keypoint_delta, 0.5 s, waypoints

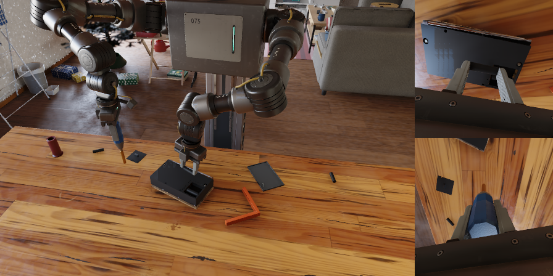R -334 631 829, 1 100 0, 7 0 -100, 34. L -81 774 800, -11 99 7, 81 13 -57, 47. Base. Camera 892, -1 62 78, 100 2 0

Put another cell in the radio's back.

R500499500503500466498500534 L513531470522494492533512476
